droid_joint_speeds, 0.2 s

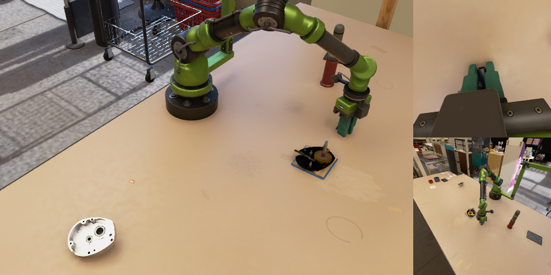R joints 3 50 38 88 -53 63 46, 446 186 14, 0 0 -100, -29 -96 0, 15. Camera 749 -820 841, -48 57 -66, 77 64 0

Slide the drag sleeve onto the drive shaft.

[0.00, 0.00, 0.00, 0.00, 0.00, 0.00, 0.00, 1.00]
